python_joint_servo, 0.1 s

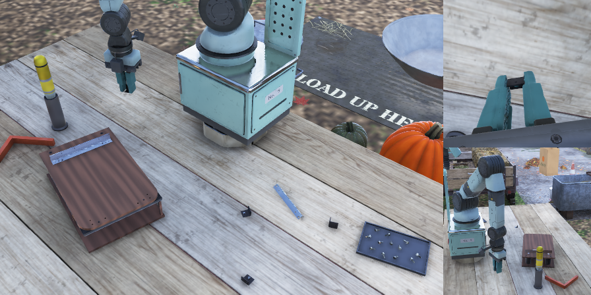R joints 63 43 0 137 -12 0 -75, 141 -310 76, 0 0 -100, -41 91 0, 19. Camera 835 708 871, -56 -51 -66, -67 75 -1
arm.servo_j([1.105, 0.745, -0.002, 2.394, -0.210, -0.001, -1.317])
arm.gripper.move(0.019)

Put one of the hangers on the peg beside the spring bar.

arm.servo_j([0.957, 0.706, 0.006, 2.366, -0.069, 0.068, -1.156])
arm.gripper.move(0.000)
